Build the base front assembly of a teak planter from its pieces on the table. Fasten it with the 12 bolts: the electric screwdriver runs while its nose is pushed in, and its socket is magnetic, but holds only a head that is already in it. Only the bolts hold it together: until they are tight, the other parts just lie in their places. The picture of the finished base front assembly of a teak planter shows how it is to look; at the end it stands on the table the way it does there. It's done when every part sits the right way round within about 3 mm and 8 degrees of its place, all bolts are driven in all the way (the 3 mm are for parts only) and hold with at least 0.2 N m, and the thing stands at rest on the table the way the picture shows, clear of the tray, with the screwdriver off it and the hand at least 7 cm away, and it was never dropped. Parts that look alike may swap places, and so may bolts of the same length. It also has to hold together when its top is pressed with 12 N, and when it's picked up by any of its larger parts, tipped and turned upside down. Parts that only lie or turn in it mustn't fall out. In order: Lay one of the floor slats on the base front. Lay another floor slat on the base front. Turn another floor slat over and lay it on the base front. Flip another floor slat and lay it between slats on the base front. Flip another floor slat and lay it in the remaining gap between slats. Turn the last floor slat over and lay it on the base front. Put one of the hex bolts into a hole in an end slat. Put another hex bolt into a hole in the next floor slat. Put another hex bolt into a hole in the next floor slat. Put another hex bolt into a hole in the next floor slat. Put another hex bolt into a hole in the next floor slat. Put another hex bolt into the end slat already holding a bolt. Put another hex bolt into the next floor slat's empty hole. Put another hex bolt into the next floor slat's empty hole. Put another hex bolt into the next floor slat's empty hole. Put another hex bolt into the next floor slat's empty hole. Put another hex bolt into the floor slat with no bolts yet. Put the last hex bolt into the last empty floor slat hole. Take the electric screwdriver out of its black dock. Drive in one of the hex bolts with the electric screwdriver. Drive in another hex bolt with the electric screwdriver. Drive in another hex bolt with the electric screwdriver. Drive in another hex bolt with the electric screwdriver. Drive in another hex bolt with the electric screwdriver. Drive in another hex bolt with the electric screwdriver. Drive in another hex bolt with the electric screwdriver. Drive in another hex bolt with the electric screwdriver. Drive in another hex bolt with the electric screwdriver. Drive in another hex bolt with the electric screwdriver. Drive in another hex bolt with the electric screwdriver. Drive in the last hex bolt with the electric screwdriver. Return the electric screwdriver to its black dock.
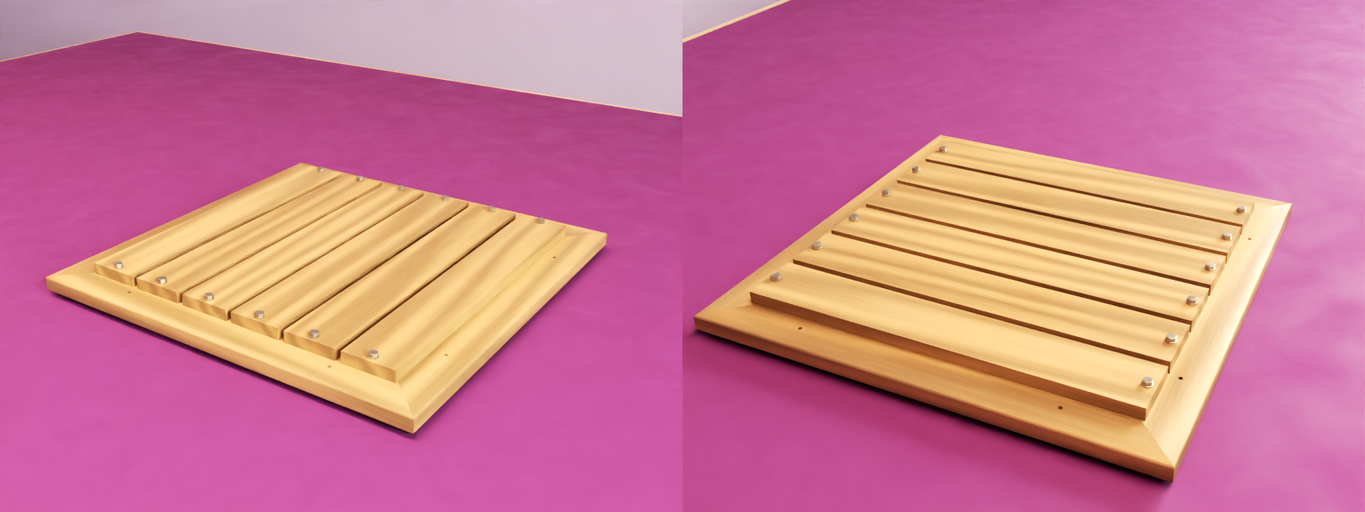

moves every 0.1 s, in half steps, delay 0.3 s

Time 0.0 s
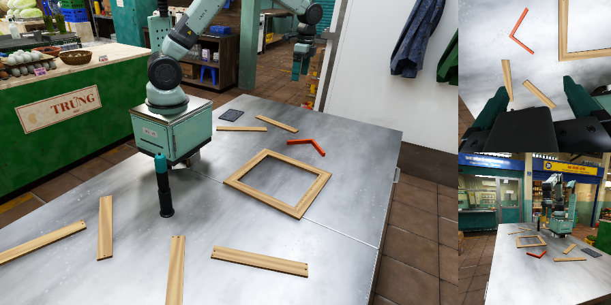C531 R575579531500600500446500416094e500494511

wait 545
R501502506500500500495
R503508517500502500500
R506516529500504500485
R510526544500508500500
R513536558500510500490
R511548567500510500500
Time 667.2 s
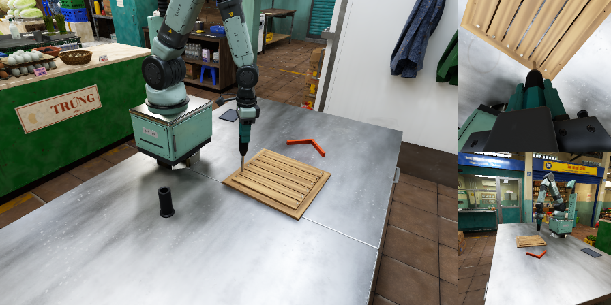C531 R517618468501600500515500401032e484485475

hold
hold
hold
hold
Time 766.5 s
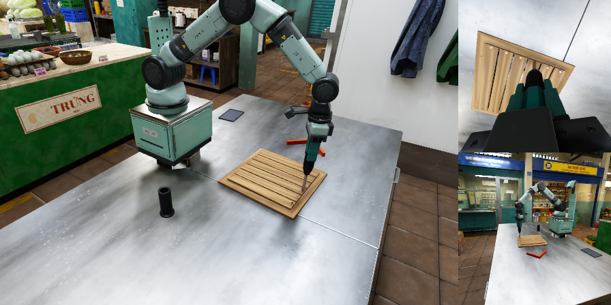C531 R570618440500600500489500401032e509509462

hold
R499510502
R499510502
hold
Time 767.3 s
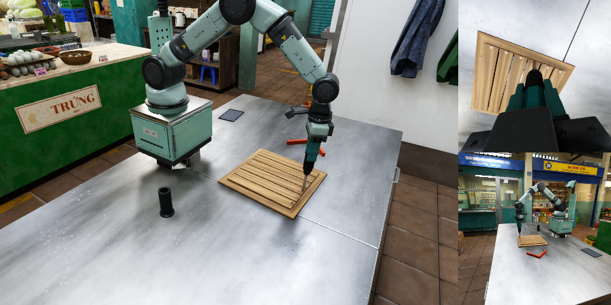C531 R570618440500600500489500401032e509509462

hold
hold
hold
hold
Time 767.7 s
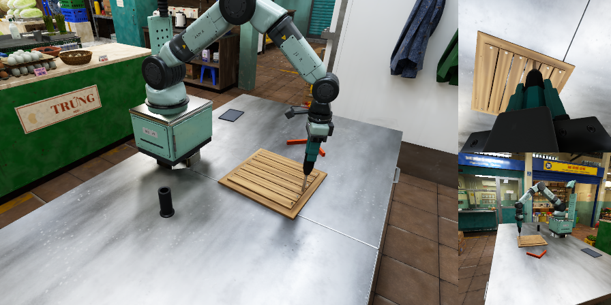C531 R570618440500600500489500401032e509509462

hold
hold
hold
hold
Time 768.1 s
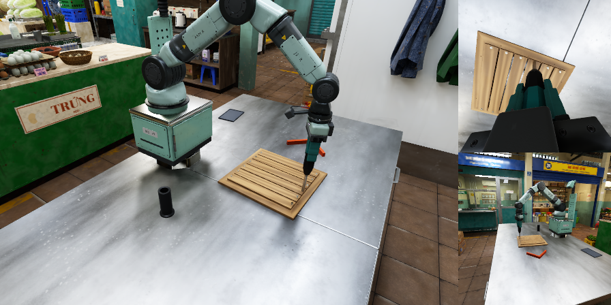C531 R570618440500600500489500401032e509509462

hold
R493506503498500496500
R481498506494500488500
R470494511491500479500
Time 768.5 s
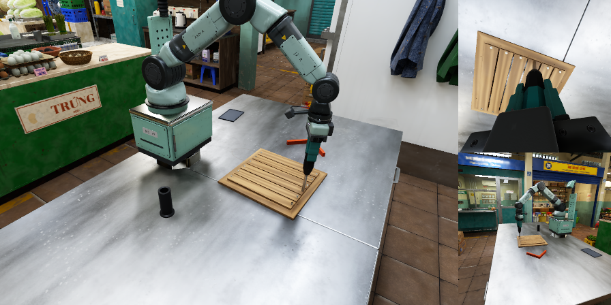C531 R570618440500600500489500401032e509509462

R462500515487500474500
R461506517486500471500
R463508518485500472500
R470504515489500477500
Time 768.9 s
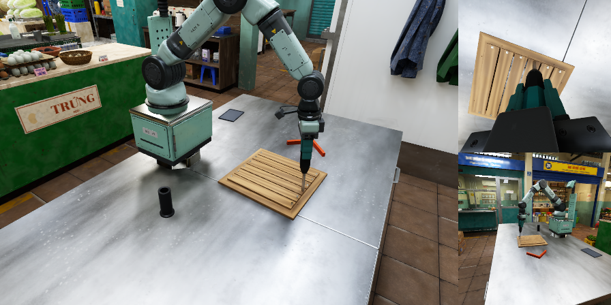C531 R565617442513599495489496401031e505503464

R484498508
R497484500
R503464500502500504500
R506454495503500507500
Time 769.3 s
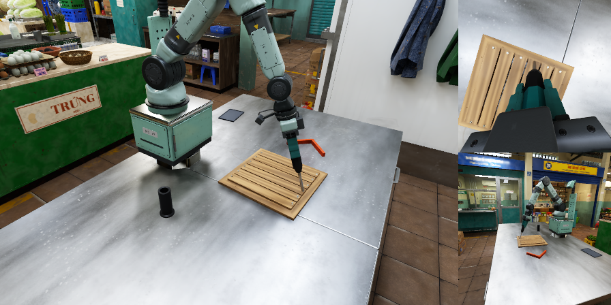C531 R558619445532594486487489401032e499496470

R508458481506502512500
R512468469509502519500
R515478462511500523500
R516484460510500524500
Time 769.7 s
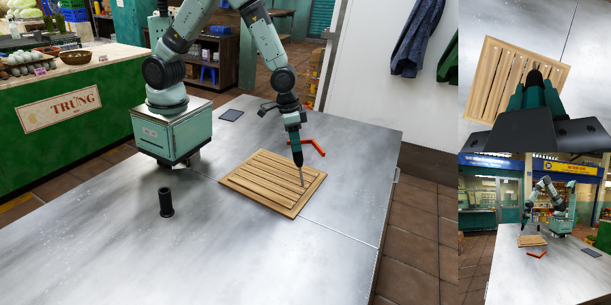C531 R559612444527596488487491401032e495493470

R515492462509500521500
R514496466509500519500
R510498475507500515500
R503500485504498508500
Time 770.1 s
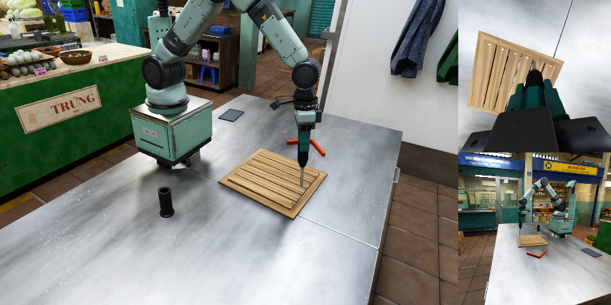C531 R562607436510599495488496401032e497497464

R500500493502498504500
hold
hold
R500498500
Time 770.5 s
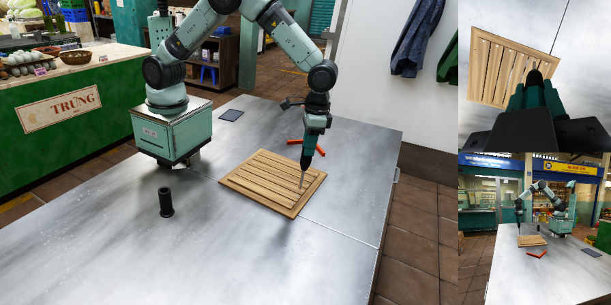C531 R564607431500600500489500401032e502503459

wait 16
R498504499
R496516499
R496526499
R498526499
R500524500
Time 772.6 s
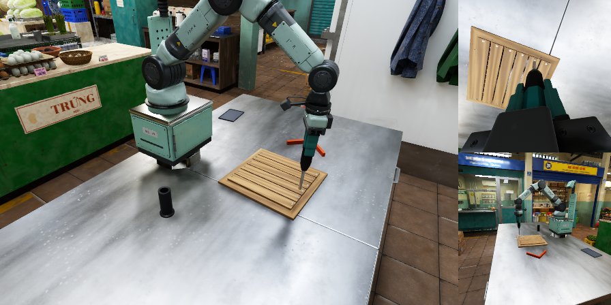C531 R564608431500600500489500401032e502504459

R500522500
R500518500
R500512500
R498512499
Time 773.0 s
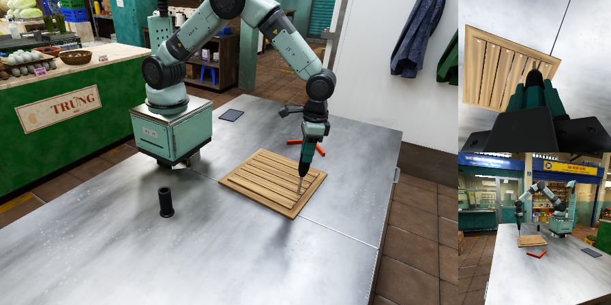C531 R563614431500600500489500401032e504506457

hold
R497508500
R499508502
R499510502
